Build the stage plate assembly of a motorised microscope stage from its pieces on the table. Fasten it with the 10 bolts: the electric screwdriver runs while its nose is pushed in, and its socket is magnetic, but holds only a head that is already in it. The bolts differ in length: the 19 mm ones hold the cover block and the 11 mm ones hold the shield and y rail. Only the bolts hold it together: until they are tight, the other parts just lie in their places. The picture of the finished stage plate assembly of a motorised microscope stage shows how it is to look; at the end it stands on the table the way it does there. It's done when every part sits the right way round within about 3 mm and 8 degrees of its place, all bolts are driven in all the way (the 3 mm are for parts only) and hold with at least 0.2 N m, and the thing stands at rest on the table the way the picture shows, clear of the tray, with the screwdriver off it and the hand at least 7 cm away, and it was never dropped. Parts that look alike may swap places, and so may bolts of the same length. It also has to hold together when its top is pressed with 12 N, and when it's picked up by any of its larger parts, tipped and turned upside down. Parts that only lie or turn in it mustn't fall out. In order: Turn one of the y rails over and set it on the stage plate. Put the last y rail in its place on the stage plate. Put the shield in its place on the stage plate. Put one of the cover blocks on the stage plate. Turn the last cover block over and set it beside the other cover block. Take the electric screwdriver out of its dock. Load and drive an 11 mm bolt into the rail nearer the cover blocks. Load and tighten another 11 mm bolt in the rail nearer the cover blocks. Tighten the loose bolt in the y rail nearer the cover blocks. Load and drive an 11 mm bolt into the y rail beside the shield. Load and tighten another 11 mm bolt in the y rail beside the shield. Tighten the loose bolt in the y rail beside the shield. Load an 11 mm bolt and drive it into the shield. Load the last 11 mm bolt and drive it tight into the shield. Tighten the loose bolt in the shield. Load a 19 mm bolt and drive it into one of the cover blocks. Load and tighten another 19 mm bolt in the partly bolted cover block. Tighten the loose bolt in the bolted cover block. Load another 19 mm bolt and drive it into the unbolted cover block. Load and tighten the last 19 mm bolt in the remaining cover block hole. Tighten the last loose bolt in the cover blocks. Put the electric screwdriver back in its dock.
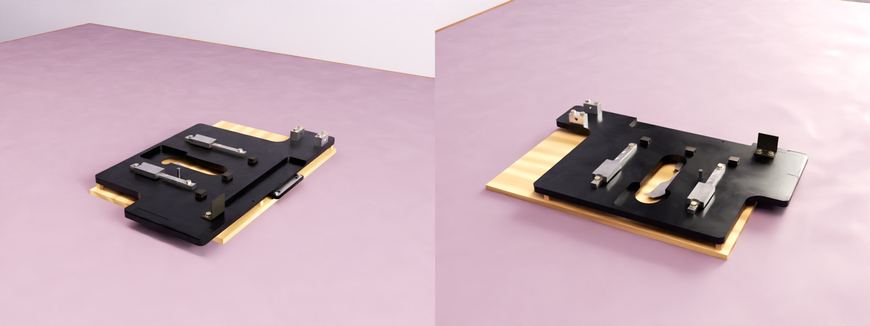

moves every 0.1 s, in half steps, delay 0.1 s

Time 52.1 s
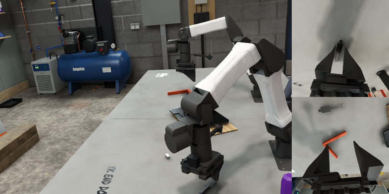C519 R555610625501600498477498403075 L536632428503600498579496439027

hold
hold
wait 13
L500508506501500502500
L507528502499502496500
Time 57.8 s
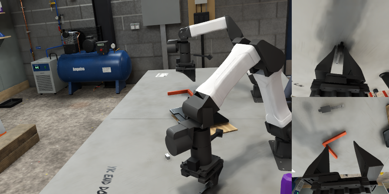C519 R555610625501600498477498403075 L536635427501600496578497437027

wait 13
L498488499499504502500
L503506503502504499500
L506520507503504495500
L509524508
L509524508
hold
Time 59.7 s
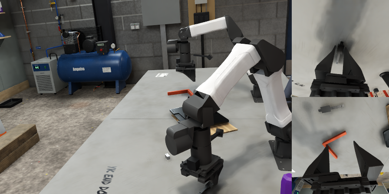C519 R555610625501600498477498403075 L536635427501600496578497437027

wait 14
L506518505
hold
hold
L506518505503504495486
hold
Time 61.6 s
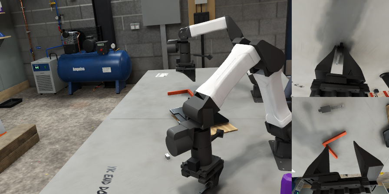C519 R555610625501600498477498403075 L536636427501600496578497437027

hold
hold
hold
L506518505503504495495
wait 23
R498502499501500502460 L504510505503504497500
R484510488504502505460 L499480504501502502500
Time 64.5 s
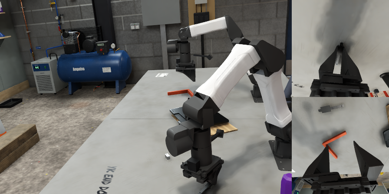C519 R555610625501600498477498403075 L536636427501600496577497437017

R466516477505502511460 L494450508500504506500
R439518456507504523471 L485424527503516511500
R415520432508504533500 L472408554512534517500
R400526411506506542500 L458408590519556528500
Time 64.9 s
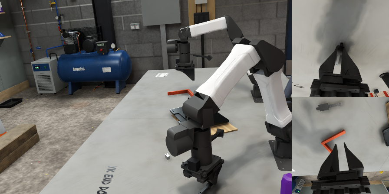C519 R553610623498600499477499403020 L537635428502600497577497437017

R391528395502508548500 L454424625529574533500
R390526385499510551500 L465444648535588533500
R388518379495512554500 L475454658539594532500
R390508372490512555500 L486454661540596534500
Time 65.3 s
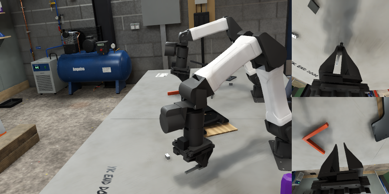C519 R542615609483599500479496402020 L531625441491599505558510419017

R397498366485512555500 L496454660540596536500
R403488360481512554500 L505450655541596538500
R411480358476512553500 L510448650541592538500
R420474353474510552500 L512448638539586538500
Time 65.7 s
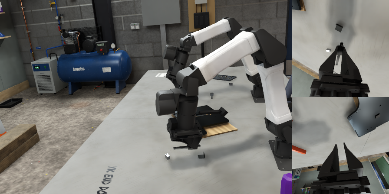C519 R530618590464593495479487403020 L529620462485595526518529406017

R431472347471510550500 L515452627538580535500
R442464342466508548500 L519458611535570533500
R451456337464508546500 L520462594532560530500
R459448337461506543500 L521468577526550525500
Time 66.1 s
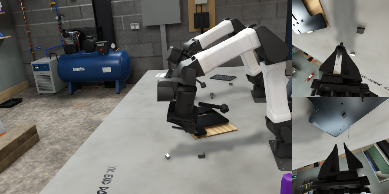C519 R523617569448584485483473405020 L530614480486588546478542412017

R466442339458506542500 L518472561523540522500
R478440344455504539500 L513478548518530520500
R489440345452504535500 L512482538515522516500
R503440344451502531500 L508486527512516513500
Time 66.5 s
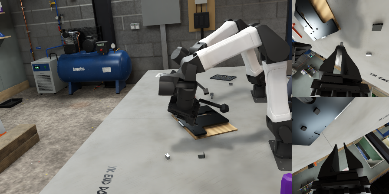C519 R520613547436572472489456411020 L533611488489582556459547422017

R513438343450500530500
R525432346447498526500
R533438354449496524500
R537466368454496514500
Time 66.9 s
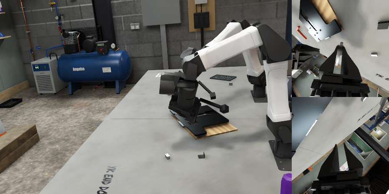C519 R523607525430557457498439421020 L534611490490580558454548425017

R532490384459496508500
R510490395465498508500
R485492408469500507500
R468512435482502501500
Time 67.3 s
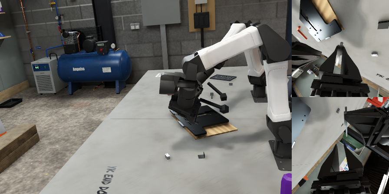C519 R529601507429543444506425434020 L534611490490580559454548426017

R458516456489506499500
R455504470492506500500
R465498479
R473502485
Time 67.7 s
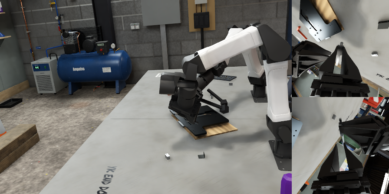C519 R526604500429541442505421438020 L534611490490580559454548426017

hold
hold
R486508496
hold
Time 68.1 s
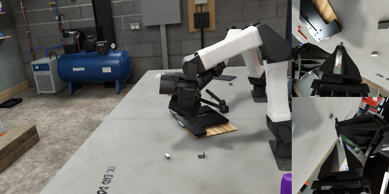C519 R525604499429540442505421439020 L534611490490580559454548426017

hold
hold
hold
hold
hold
hold
hold
hold
hold
hold
hold
hold
hold
hold
L501490510
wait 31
R486504494496502499500
R484502488491502498500
R480504483488500495500
R477512480489500493500
R475518480491500492500
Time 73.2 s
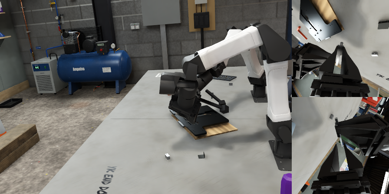C519 R524604498429540442505420440020 L534611491490580559454548426017

R476520482
R479520487
R480518489
hold
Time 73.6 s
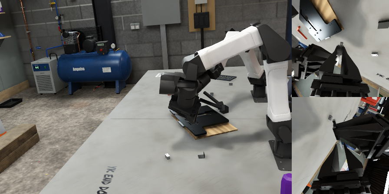C519 R522605496430539441503418442020 L533611490489580559453548426016

R486518489
hold
hold
hold
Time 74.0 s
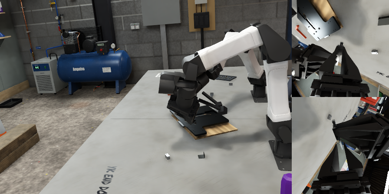C519 R521605496430539440504418443020 L532611490487580559452547426016

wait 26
R490516495499500498500
R482512497501502502500
R474508497502504506500
R472508496502504508500
R469508495503504510500
R469508495501504510500
R469508495
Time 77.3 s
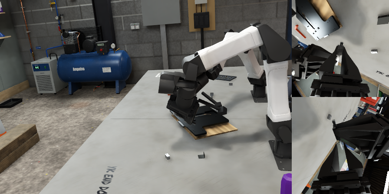C519 R520605496429538441504419442020 L531611490486580558452546425016

hold
R472508496
hold
hold
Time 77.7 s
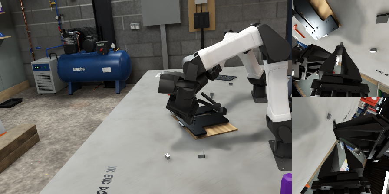C519 R519605496429538441505419442020 L530611489485580558452545425016

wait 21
R476508497
R479510494500502506500
R483510491499498504500
R482510489498498507500
R479510487
R478510488496498507500
R477510486
hold
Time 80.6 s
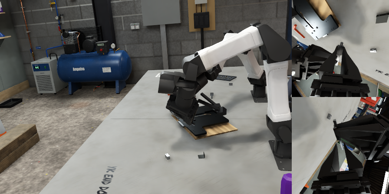C519 R519606495429538440506419442020 L530611489485581557452545425016

R478506490496500507500
hold
hold
hold
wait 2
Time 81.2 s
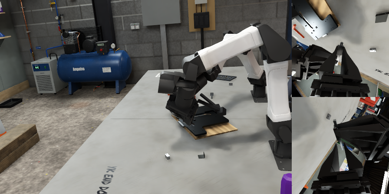C519 R519606495429537439507419442020 L530611489484581557452544424016

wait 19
R477508494496504507500
R473508494496506507500
R471506494494508508500
R471506494495508510500
R471506494
hold
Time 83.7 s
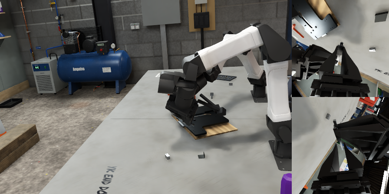C519 R518606494429536439508418443020 L530611489484581557452544424016

R474506495
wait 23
R477506494496506507500
R480506489497502509500
R481504485497500511500
R480502483498500513500
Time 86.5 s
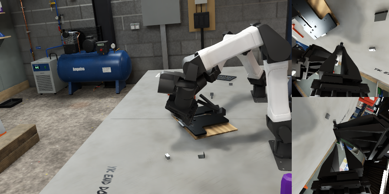C519 R518606494429535439509418443020 L529611489483581557452543424016

R478502482498500513500
hold
hold
hold
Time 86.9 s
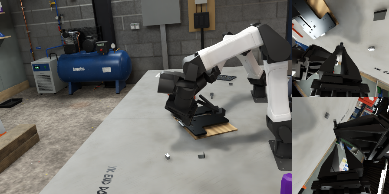C519 R518606493429534439511419443020 L529611488482581556452542423016

R479500487497502509500
hold
hold
hold
R482502489
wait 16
R482502489
R479502487
R479500485494504508500
R476500484
R474498483493506511500
R474498483
